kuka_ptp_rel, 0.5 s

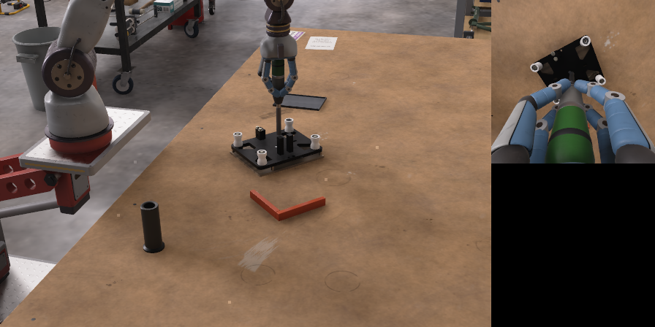R joints -25 25 107 0 48 2, 767 218 192, 0 0 -100, 92 39 0, 4, tips 21 -10 144, 18 10 145, -18 3 145, -18 -7 146. Torso joints 375. Base. Camera 1272 -1524 928, -29 84 -46, 95 31 -4

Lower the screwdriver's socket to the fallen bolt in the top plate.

PTP_REL {A1 0.57, A2 2.68, A3 -4.01, A4 0.01, A5 1.42, A6 20.29}
GRIP(0.0)
